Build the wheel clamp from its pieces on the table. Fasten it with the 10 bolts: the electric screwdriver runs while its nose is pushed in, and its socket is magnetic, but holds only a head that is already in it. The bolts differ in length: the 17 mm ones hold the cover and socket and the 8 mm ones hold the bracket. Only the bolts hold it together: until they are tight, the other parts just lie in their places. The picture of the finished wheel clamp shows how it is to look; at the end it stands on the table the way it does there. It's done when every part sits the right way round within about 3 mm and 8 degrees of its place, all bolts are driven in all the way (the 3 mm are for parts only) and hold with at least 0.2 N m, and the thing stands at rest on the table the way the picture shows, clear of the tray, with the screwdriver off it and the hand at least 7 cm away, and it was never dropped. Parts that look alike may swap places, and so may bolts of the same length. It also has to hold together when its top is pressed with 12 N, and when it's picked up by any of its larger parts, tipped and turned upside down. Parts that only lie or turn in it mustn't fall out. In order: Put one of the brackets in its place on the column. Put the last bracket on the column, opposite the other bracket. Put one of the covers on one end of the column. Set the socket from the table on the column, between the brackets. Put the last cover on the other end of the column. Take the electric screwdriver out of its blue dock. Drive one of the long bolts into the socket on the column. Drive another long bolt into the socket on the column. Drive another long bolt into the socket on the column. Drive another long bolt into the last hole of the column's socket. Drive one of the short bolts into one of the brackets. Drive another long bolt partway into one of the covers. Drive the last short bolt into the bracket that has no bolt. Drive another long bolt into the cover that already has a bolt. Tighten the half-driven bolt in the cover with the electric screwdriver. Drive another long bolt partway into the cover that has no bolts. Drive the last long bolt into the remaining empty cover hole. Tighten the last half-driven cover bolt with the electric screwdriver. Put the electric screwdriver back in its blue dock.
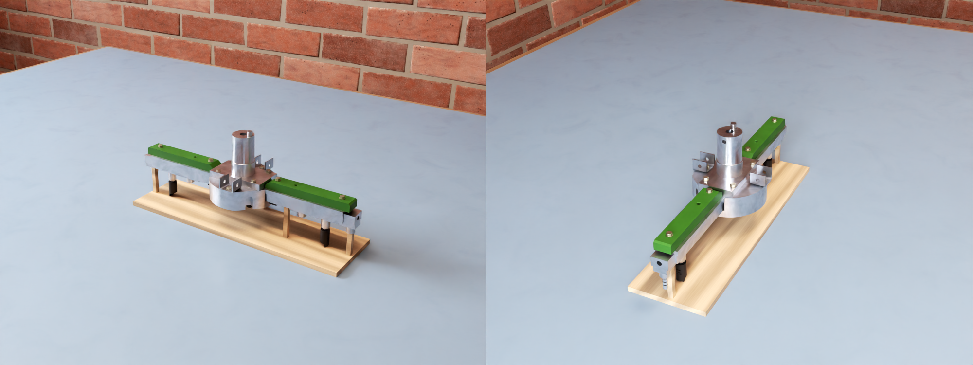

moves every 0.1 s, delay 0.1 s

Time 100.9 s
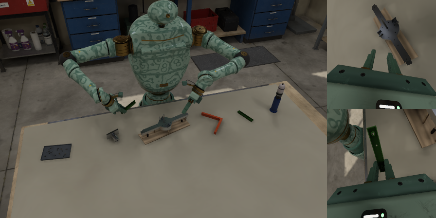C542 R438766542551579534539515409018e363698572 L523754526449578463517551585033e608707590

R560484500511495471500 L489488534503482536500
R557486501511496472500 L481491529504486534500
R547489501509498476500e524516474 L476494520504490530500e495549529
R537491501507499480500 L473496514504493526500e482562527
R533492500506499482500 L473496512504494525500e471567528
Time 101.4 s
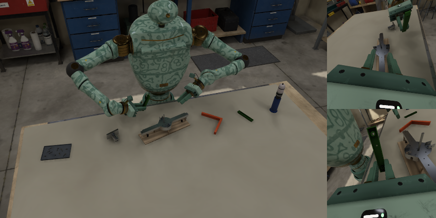C542 R469758543576537553554510416018e376703554 L516748542425539446459536584033e616726614

R539490500507499479500 L468494514505494530500e460568534
R544489501508499477500 L464492516506494534500e449567539
R537490501507500481500 L470493513506496529500e453551534
R523493501504501488500 L480496508504497519500
R511496501502501494500 L490498503502499510500
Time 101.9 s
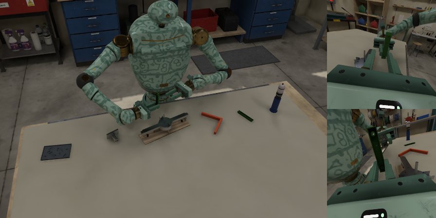C542 R489754543582503557557501418018e389715545 L501744549419504442442503581033e597757630

L496500501
hold
hold
hold
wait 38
L496500499e490507502
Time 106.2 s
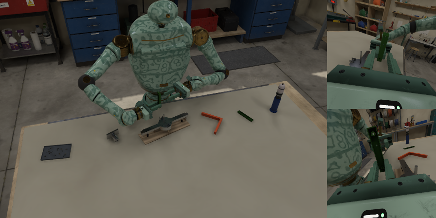C542 R490753543582499557557500418018e391717545 L499744550419501441441499581033e593760632

L490500496499500500500
L485500493e474515499
L482500492
L482500491e467515498
L484500491500499501500e468514499
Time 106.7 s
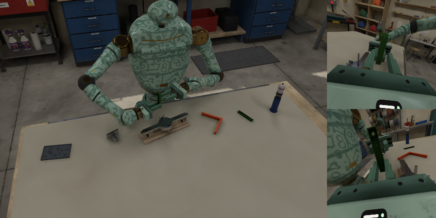C542 R490753543582499557557500418018e391717545 L493745547419500441441499581033e584765632

L488500493e475510500
L493500496e483506500
L497500498
hold
L500499500
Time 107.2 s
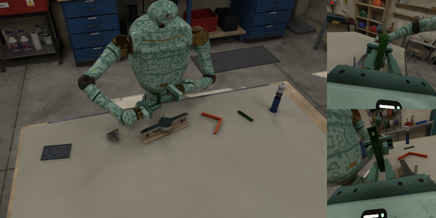C542 R490753543582499557557500418018e391717545 L488745544419499441441499581033e573770631

L500499501500500500467
hold
hold
hold
hold
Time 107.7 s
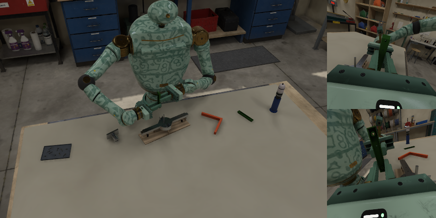C542 R490753543582499557557499418018e391717545 L488745543420499440440499580017e573770631

L499499501500501500500
hold
hold
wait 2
R501500499500500500517
hold
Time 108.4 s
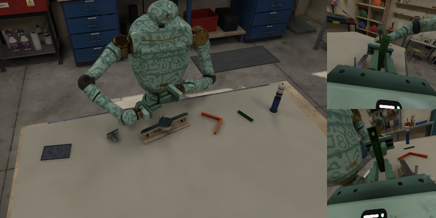C542 R490753543582499557557499418018e391717545 L488745543420499441441499580017e573770631

hold
L500500501
R497499500
R492499497
R486498492
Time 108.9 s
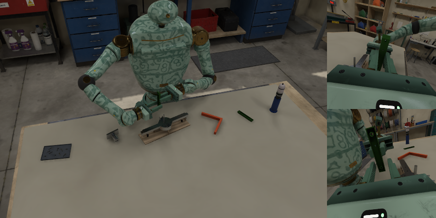C542 R490753543582499557557499418035e391717545 L488745544419499441441499581017e573770631

R480498486
R479499484
R483500488
R489500494
R495499498
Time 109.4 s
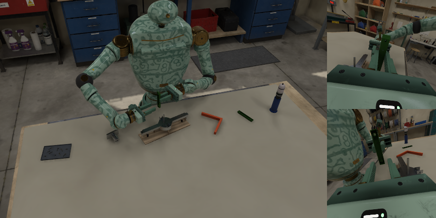C542 R480753536582499557557499418035e388716546 L488745544419499441441499581017e573770631

hold
hold
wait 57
R500500500500500500511
R497501498502498504500 L501499500497501496500
R493502496504496510500 L502498500492503492500
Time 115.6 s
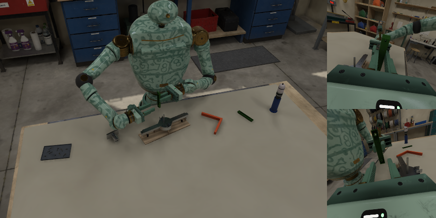C542 R480753536582499557557499418044e388716546 L488745544419499441441499581017e573770631

R487502491507493519500e507483491 L503497500485505485500
R482502486511491527500 L504497500479508479500
R478503482512491533500 L505497500475510476500e531478470
R476505481511492535500 L506497499473512474500
R474504480510493538500 L505496499472513474500
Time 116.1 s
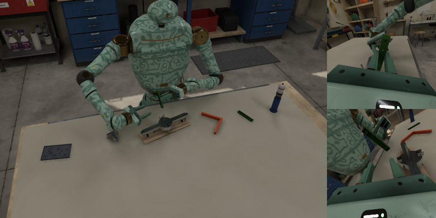C542 R472754530571519567560534427046e392708542 L490744543414508449455539581017e584763621

R473503479509495540500e526475484 L505496499472514476500
R473503480507497540500 L506497499472514478500
R472503481505499540500 L508497499472515478500
R472504482502500539500e521489492 L507497499473516479500
R473503481500501539500e520493493 L506496500472517480500e509479482
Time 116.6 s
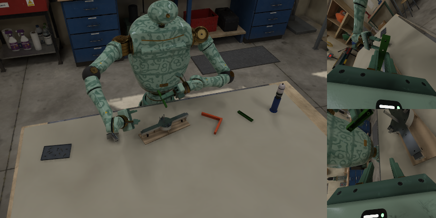C542 R458757519543548577524576439046e404697535 L493742543410524463501585553017e597748607

R474506482498503539500e519497493 L506497500471518480500
R476512484496504539500 L507500499471520480500
R478516484494505538500 L507500499471521481500
R480521484491506538500e520506495 L508502500472521483500
R481523484489507537500 L509501500472522484500
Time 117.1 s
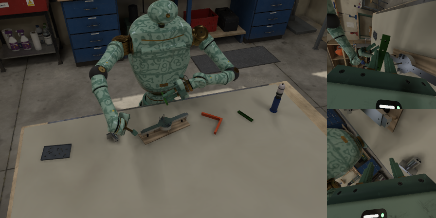C542 R444761510507568573467570437046e415695531 L496742542412540477542591497017e600737598

R481524485486508535500 L509501499473522485500
R481523486484508533500e511510498 L508501498474523485500
R482522486483508532500 L508501498474524486500
R485518487485507525500 L508501498474526486500
R489512491489505518500 L510503498473527486500
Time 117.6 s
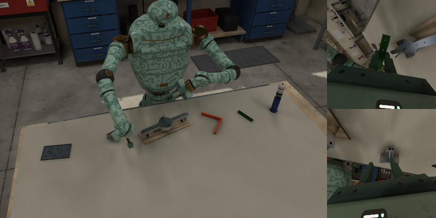C542 R435771503474577558429526434046e422700530 L500743541417554488550565443017e600731592

R494506496493502510500 L510503498474528487500
R497502499 L509503499475528488500
R499500500 L507504499476528489500
R500500500 L506506499477528489500
L505508500478529490500e490500490
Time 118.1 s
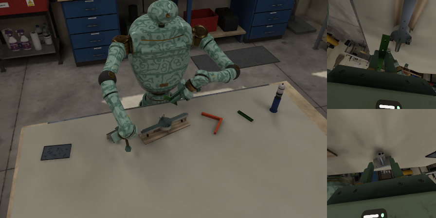C542 R431776499460577549422499437046e424701530 L506745540429570499516514402017e597727587

L505509501479530490500
L505509501480530490500
L505507500480531490500
L505508500481533491500
L505509500481534491500
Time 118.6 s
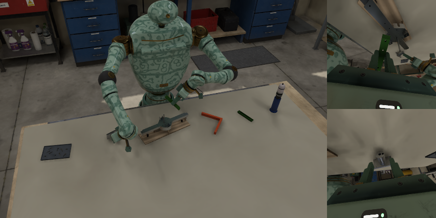C542 R431776499460577549422499437046e424701530 L509749540444583505461479411017e592726582

L505509499482534491500
L505509499484534491500
L505509499485534492500
L506508499486534492500e489503495
L506508499487535492500
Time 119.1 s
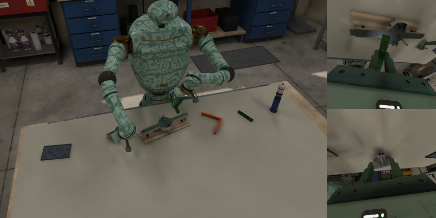C542 R431776499460577549422500437046e424701530 L511754539460591508417468454017e587726578

L505507499488535492500
L505507498489536492500
L506508498489538491500
L506508498491539491500
L505507498492537491500e488505497
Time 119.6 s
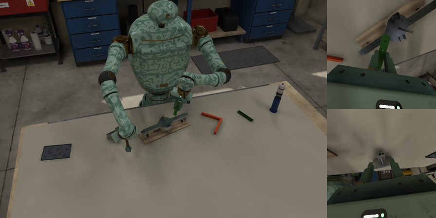C542 R431776499460577549422500437046e424701530 L514759538481598506406480529017e581726576

L505507498493535491500
L505508498494534492500
L504510499496528493500
L503514500498520495500e497505501
L501515501499511497500
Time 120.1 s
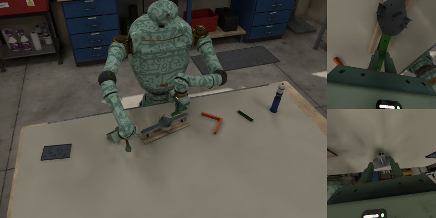C542 R431776499460577549422500437046e424701530 L517762537497600502437497578017e576729575

L500512501
L500507502
L500502501499500500500
L500500501
hold
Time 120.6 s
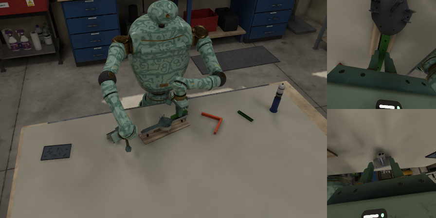C542 R431776499460577549422500437046e424701530 L517769537501600500448500586017e576732576

hold
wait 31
L500501500
L500502499501500500500
L500504499
L500504500
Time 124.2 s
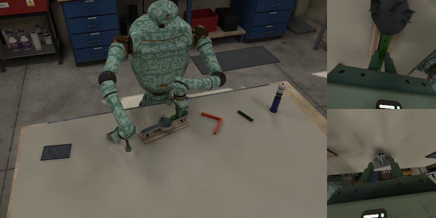C542 R431776499460577549422500437046e424702530 L517769537501600500448500586017e575733576

L501504501
L501503501
L501503501
L500502500
L500502500
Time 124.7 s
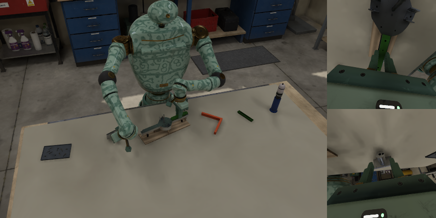C542 R431776499460577549422500437046e424701530 L518771537501600501448500586017e575734577

L500499500
hold
hold
hold
hold
hold
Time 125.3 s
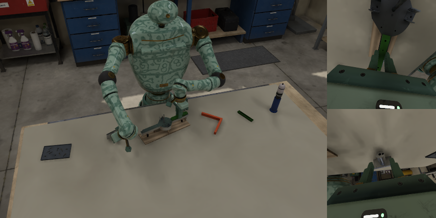C542 R431776499460577549422500437046e424702530 L518771537501600501448500586017e575734577

hold
hold
hold
hold
hold
hold
hold
hold
hold
hold
hold
hold
hold
hold
hold
hold
hold
hold
hold
hold
L500500500
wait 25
L499500500
L498500500
hold
hold
L500500501
hold
hold
hold
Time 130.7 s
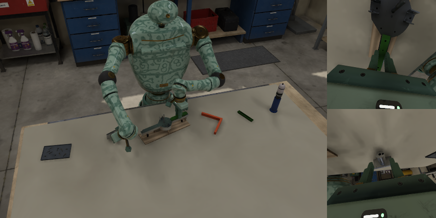C542 R431776499460577549422500437046e424702530 L517771537501600501448500586017e574734577

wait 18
L500500501500500500515
L500500501500500500512
hold
hold
L500498500
L500494500
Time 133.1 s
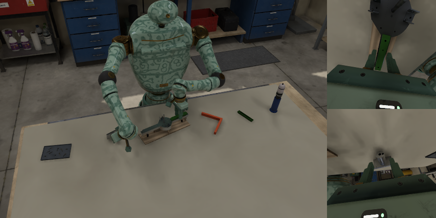C542 R431776499460577549422500437046e424701530 L517772537501600501448500586029e575734577

L500488501
L500480501
L499476501
L499480501
L499487501
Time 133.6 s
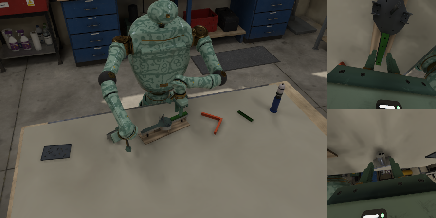C542 R431776499460577549422500437046e424701530 L517765537501600500448500586029e576728574

L500493501
hold
hold
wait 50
R500500501
R498505504
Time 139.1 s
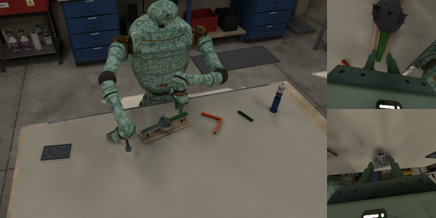C542 R431776499460577549422500437046e424702530 L517761537501600501448500586029e577725573

R496511508
R493517511
R491519512
R492516509499501500500
R495510505
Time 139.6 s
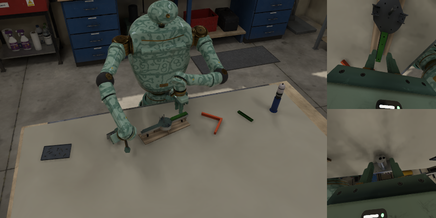C542 R429782503459577549422500437046e420704531 L517761537501600501448500586029e577725573

R498504503
hold
hold
hold
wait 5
R500500500500500500460
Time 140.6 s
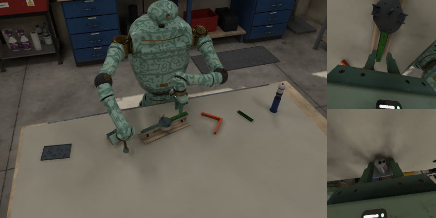C542 R427785505460577549422499438046e418706531 L517761537501600501448500586029e577725573

R500500500500500500460
R500500501500500500464
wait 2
R499495501
R499487501
R500477500
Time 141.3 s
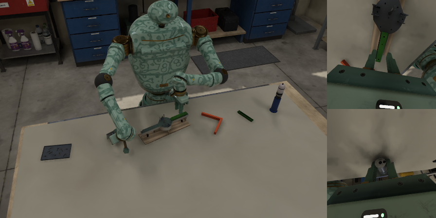C542 R427785505460577549422499437027e418705531 L517761537501600501448500586029e577725573

R501469500
R502470500501500500500
R502477500
R501487501
R500495501
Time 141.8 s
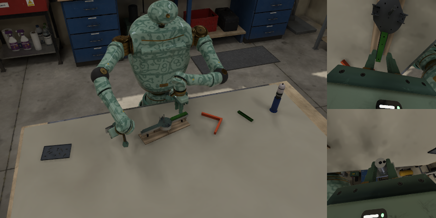C542 R428772504460578549422499437027e415696531 L517761537501600501448500586029e577725573

hold
R500499500
hold
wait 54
R501498499499500499500
R504494492494500496500
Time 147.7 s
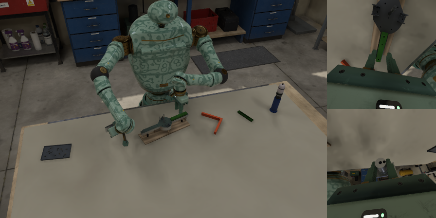C542 R428771504460577549422500437027e415696531 L517761537501600501448500586029e577725573

R507489484488500491500
R509484474481500485500
R511480467476500482500
R513477464474500480500
R514476465475500480500
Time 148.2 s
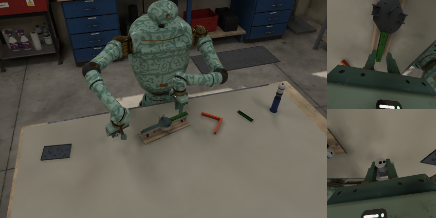C542 R431765494476593527422499438027e404691535 L517761537501600501448500586029e577725573

R510481473481500485500
R506488483488500490500
R503495492494500495500
hold
hold
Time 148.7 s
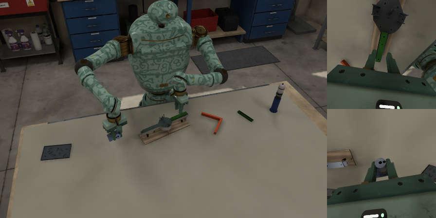C542 R436757482500600498422499438027e394691540 L517761537501600501448500586029e577725573

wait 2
B500504500
B500514500
R502498501 B500526500
B500536501
B500546501
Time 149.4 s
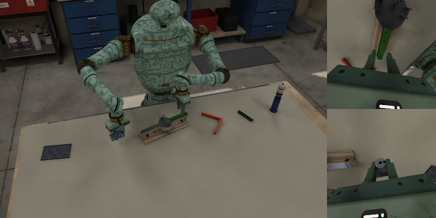C542 R439758483500600498421499438027e399691541 L520761538501600501448500586029e582725574

B500554500
B500561500
B500566501
B501568501
B501568501
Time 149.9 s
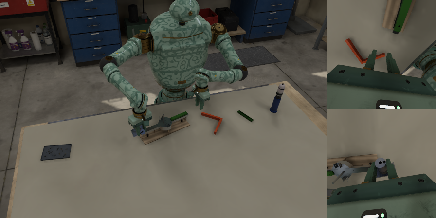C542 R470757491500600498422499438027e427691549 L551761546501600501448500586029e610725582

B500566501
B500561501
B500555500
B500548500
L499500500 B500537501
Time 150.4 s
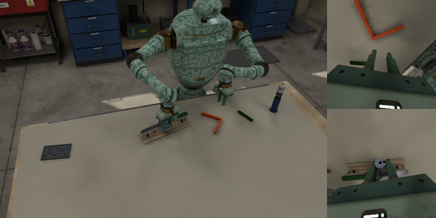C542 R500757499499600498422498438027e460691558 L580761555501600501448500585029e642725592

B500527501
B500515500
hold
hold
hold
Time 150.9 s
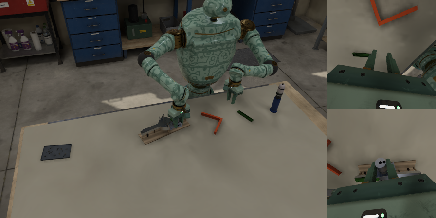C542 R514757503499600498422498438027e472691561 L595761559500600501448500585029e654725595

hold
hold
hold
hold
hold
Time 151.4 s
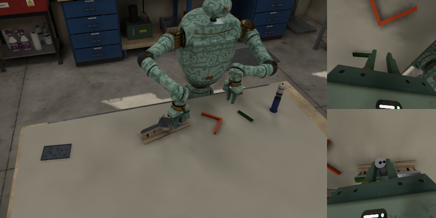C542 R514757503500600498422499438027e471691561 L595761559501600501448500585029e654725595

hold
hold
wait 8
R498497502497500498500 L502501501500496500505
R494494505491501495500 L506503501500488500500
R488489508484503490500 L510506502500478500500
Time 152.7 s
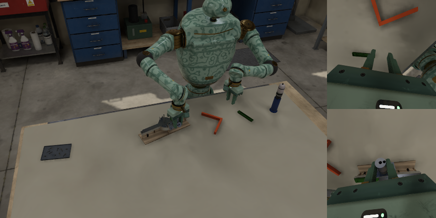C542 R513757504501600495422498438027e470691561 L595761559501600501444500583034e654725595

R482483511477504484500 L513508502500469500500
R479479513472504481500 L515510502499464499500
R478477515469504479500 L517511502499460499500e515501508
R479477515469504478500 L518513502500458500500
R479477514471503479500 L517513502500458500500
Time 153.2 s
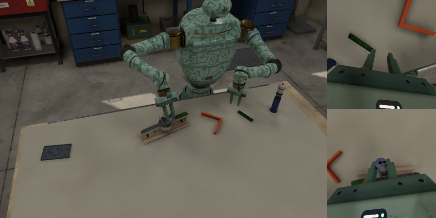C542 R503747510528582450416495445027e444696587 L603767559501600500406501535034e661724598

R481484511477502482500 L517512502500460500500
R486495509484502487500 L516511502500461500500
R492504506491501493500 L517511502500461500500
R497507503496500498500 L517512502500461500500
R498505502 L515510501500466500500e509503509
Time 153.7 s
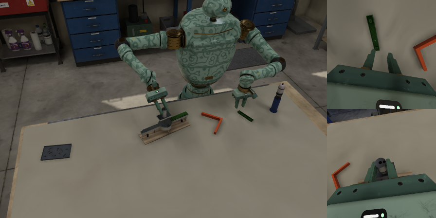C542 R496743515542555428414499449027e434697612 L611773560500600501405501470034e669724603

R499502501 L510507501500476499500
L505504500500487499500
L502501500500495500500
hold
hold
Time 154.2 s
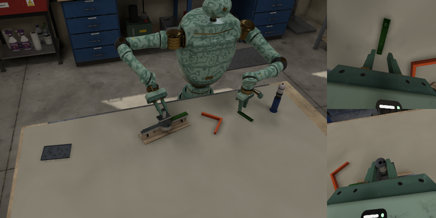C542 R496745515542554427414498449027e433697612 L615776560500600501423501437034e672725605

L500500501
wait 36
R501499502
R502499506
R503499510499500499500
R503499516
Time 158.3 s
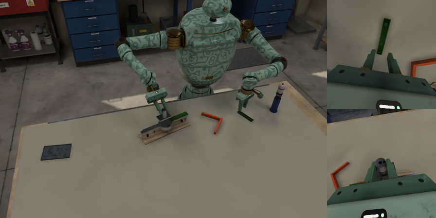C542 R496745516542554427414498449027e433697612 L615776560500600501423501437034e672725606

R503500520
R503500517e498504513
R502500511
hold
hold
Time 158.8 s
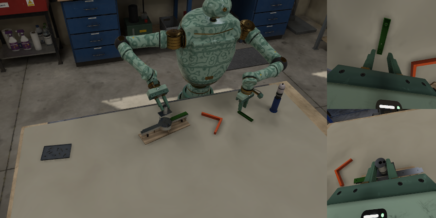C542 R498745523542553427414499449027e432698619 L615776560500600501423501437034e672725605

hold
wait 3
R500500500
R500501500
R500501500
R500501501
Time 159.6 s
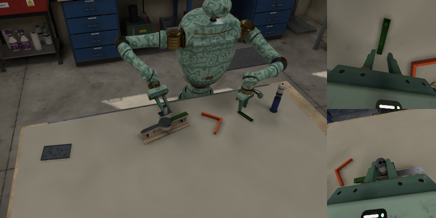C542 R498746523543553427414499449027e432698619 L615776560500600501423501437034e672725605

R500501501
R500501501
R500501500
R500501501
R500499501
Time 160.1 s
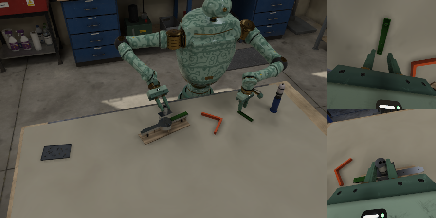C542 R498746523543553427414498449027e432698618 L615776560500600501423501437034e672725605

hold
hold
hold
R500499500
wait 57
R501499500500501500500
